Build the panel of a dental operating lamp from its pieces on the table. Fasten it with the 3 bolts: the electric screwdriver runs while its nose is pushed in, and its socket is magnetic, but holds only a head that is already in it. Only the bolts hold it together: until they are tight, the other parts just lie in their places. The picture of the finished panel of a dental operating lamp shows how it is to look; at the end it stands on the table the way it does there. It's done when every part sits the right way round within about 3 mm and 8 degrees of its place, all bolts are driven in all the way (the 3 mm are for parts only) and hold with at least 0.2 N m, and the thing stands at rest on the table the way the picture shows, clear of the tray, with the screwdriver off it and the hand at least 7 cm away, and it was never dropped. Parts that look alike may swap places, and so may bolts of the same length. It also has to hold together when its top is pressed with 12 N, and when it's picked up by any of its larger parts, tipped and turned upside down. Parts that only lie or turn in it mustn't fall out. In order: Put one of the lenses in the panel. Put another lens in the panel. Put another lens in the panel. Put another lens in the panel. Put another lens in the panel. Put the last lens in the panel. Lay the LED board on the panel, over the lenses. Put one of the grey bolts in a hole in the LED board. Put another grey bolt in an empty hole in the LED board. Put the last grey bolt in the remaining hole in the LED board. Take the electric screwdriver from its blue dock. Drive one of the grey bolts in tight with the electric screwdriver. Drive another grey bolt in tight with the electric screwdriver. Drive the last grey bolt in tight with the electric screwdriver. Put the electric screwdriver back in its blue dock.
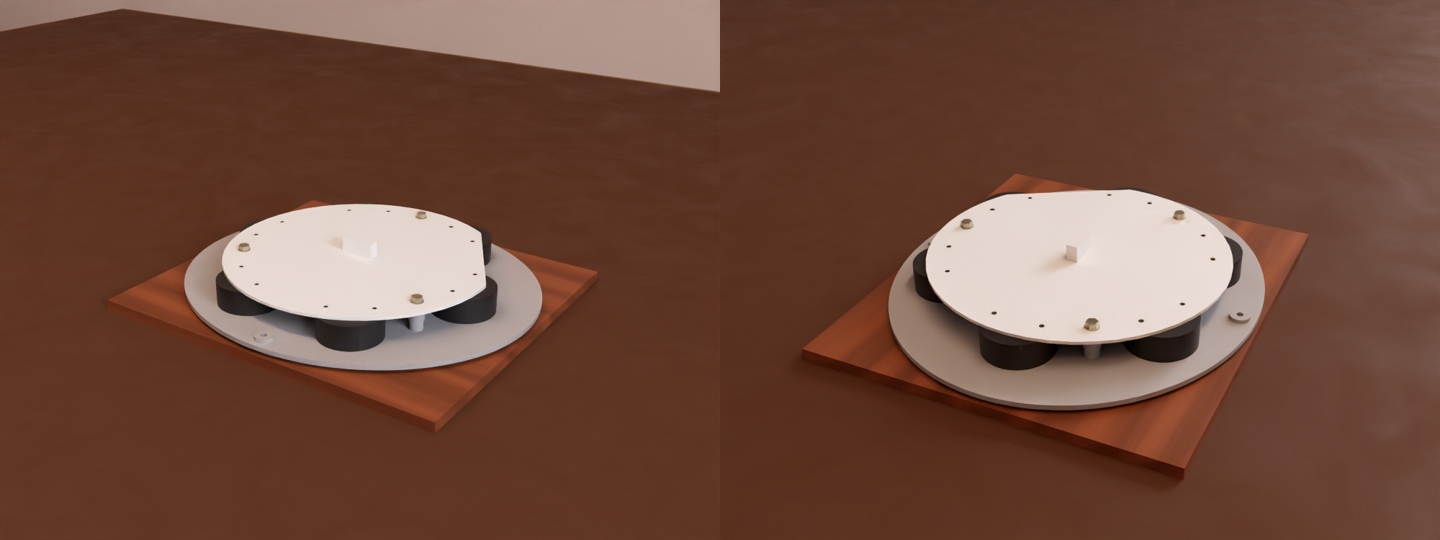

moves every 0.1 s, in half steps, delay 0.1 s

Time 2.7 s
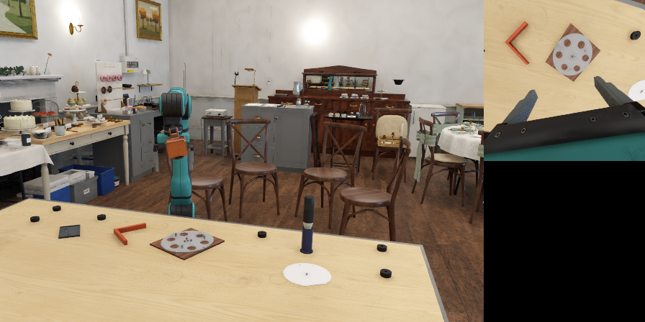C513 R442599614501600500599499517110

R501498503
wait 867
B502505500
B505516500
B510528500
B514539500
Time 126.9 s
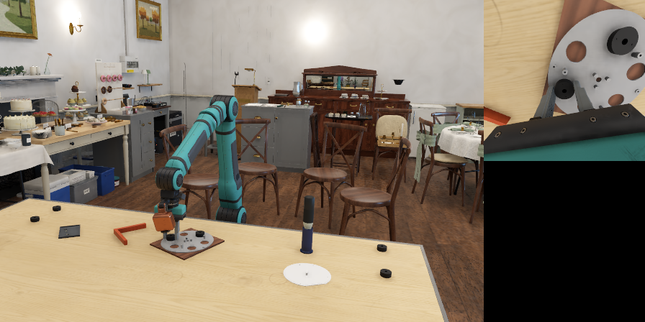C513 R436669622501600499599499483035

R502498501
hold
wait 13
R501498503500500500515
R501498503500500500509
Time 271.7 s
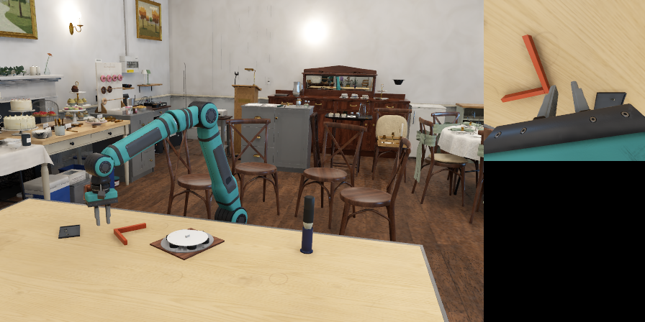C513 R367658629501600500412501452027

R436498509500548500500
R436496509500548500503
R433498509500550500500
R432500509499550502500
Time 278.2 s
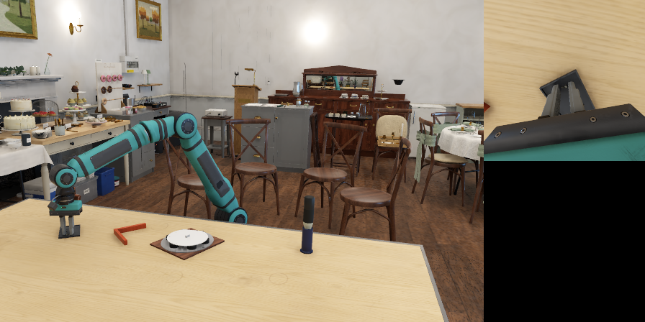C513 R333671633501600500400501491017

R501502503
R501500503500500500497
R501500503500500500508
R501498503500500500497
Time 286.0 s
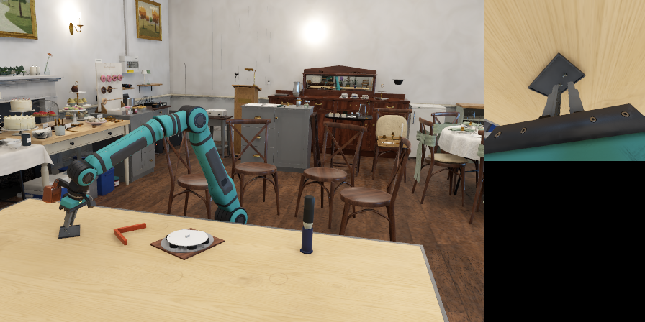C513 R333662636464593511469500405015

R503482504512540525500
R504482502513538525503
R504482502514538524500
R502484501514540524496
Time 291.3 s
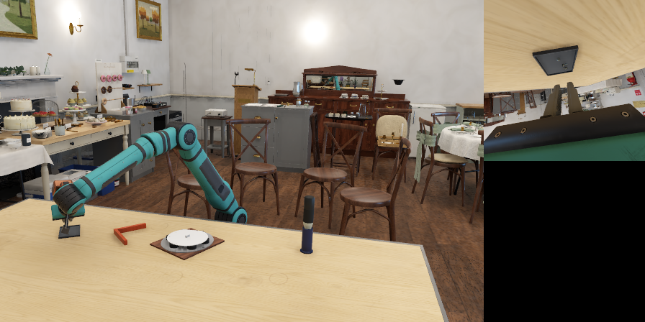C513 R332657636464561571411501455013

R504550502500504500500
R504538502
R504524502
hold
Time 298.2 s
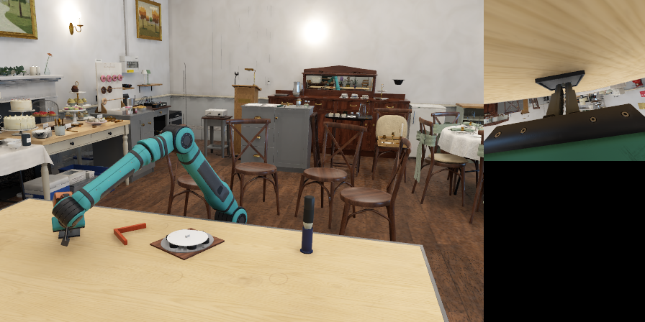C513 R333666636467561572410501457006

R589440496488498496500
R616454492480500491500
R633468490473498487500
R642482490468498483500
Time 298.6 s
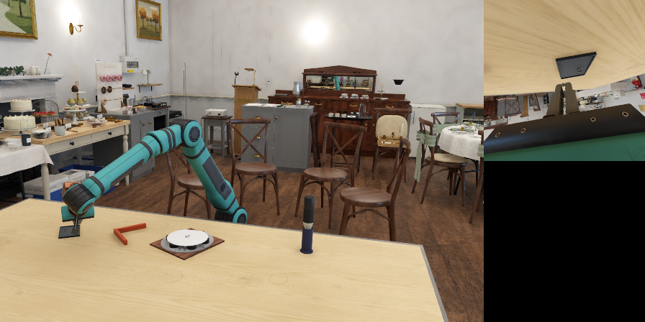C513 R345657635467565568410500456006

R645490492465498481500
R648494491463498480500
R650494492461498479500
R651494493461498479500
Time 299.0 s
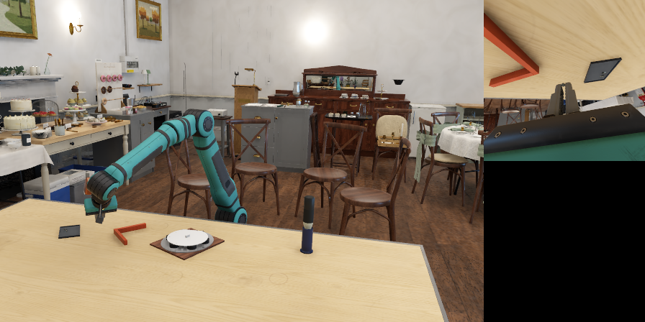C513 R371655633474581553411501455006

R650496492461498479500
R651496491461498479500
R649498490461498479500
R652496489460498478500
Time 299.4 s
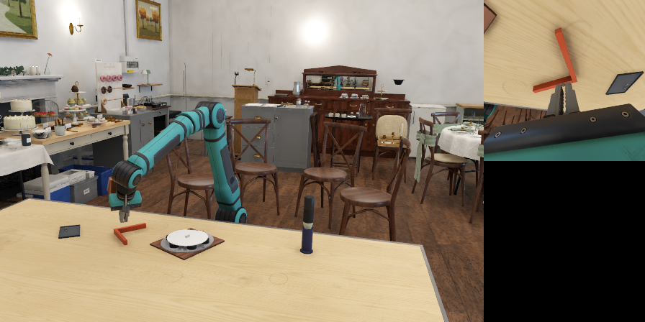C513 R395655631482592534412500453006

R651498491460498476500
R652498492460498476500
R652498492462498477500
R652498492461496479500
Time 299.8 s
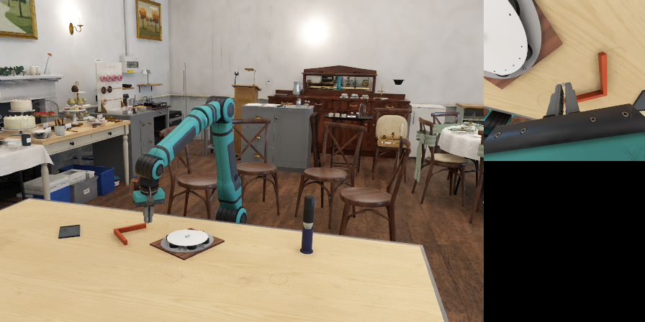C513 R419655629493599513412500452006

R651500491461496479500
R651500491464496478500
R649502490466498479500
R643506489473498483500
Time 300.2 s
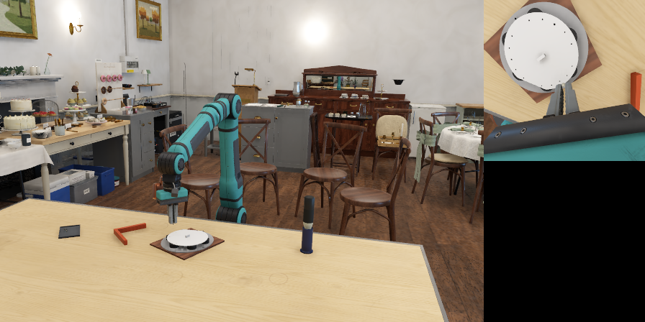C513 R443655628504600493413500451006

R633512490480498487500
R609520493487498491500
R580528495
R547532498
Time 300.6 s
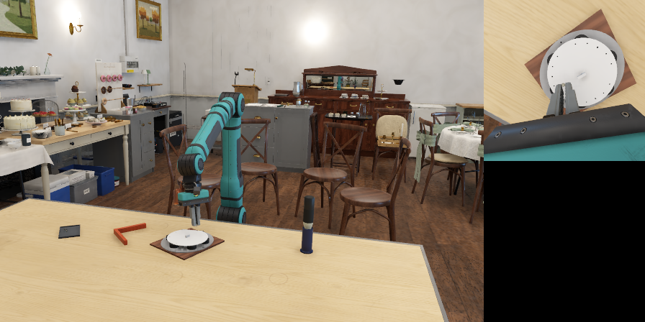C513 R464658626511598482413500450006

R521530500
R506520501
hold
hold
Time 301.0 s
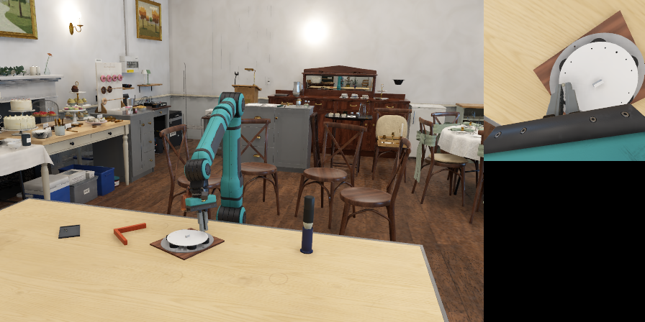C513 R467662626512598482414501450006

hold
R502498501
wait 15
R501500503
R499502502
R499504502
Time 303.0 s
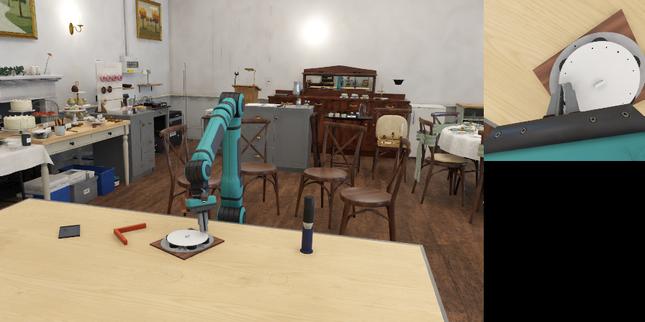C513 R467663626512598482414501450006

R499504502
R500504504
hold
R501502503
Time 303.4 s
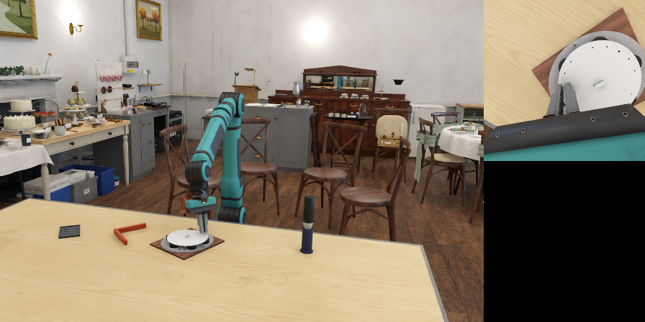C513 R467664626512598482414501450006

R501502503
hold
R501500503
R501500503
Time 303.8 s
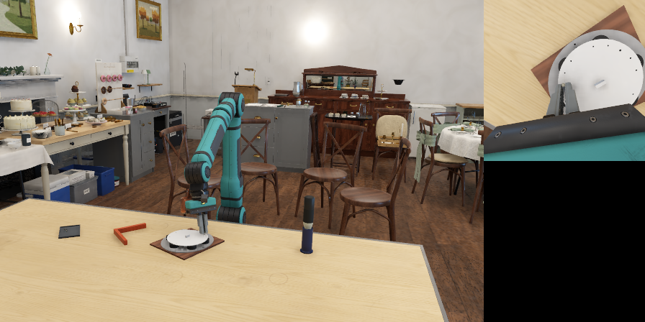C513 R467665626512598482414501450006

hold
hold
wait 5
R501498503500500500514
R501498503500500500507
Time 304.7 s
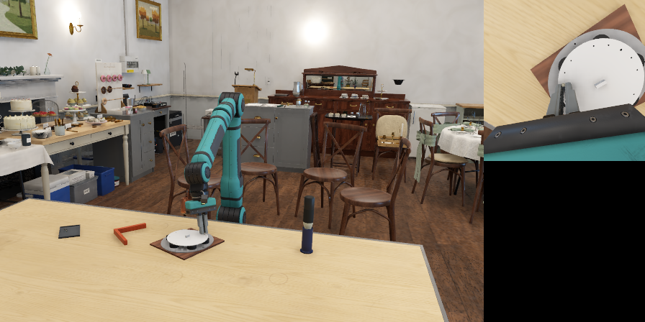C513 R467665626512598482414501450006

hold
hold
hold
hold
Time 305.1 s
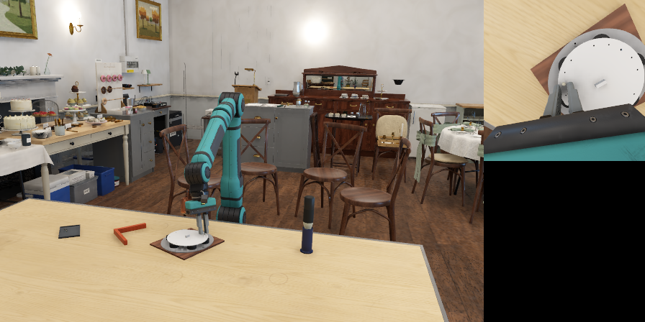C513 R467665626512598482414501450013

hold
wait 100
R500496500
R500488500
R499478502
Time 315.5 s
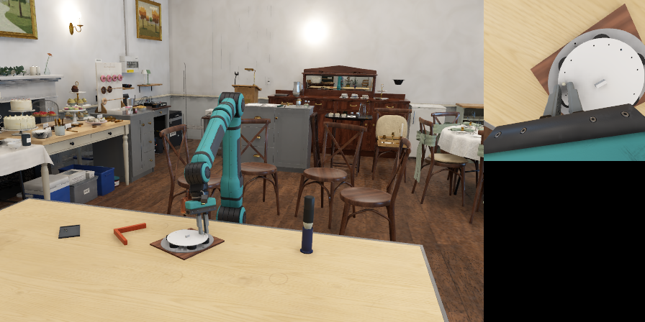C513 R467665626512598482414501450013

R494470503
R484464505
R460468506499502502500
R435474510499506502500
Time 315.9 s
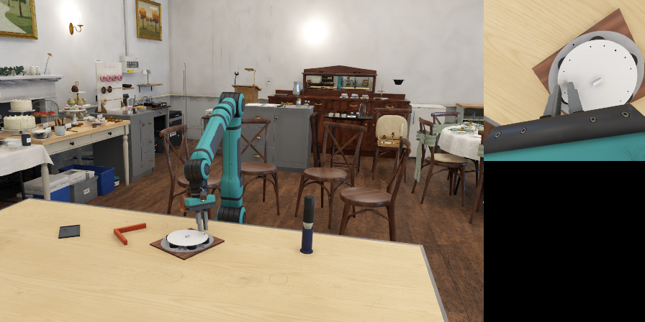C513 R466660626512598482414501450013

R404482514502512501500
R381486518504518502505
R367490519505524503500
R362494523505530503500
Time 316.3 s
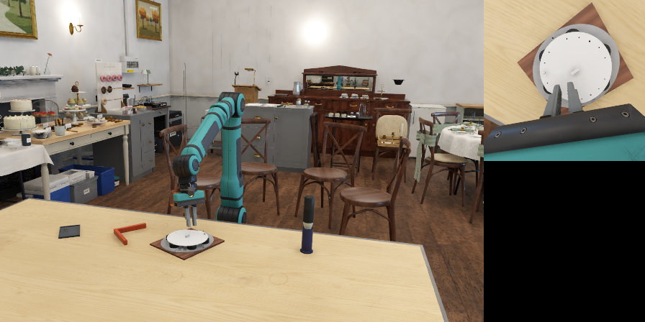C513 R450658628510598482410501456018

R359496521507536504500
R358496523507538504500
R359498521507538504500
R359498521507538504504
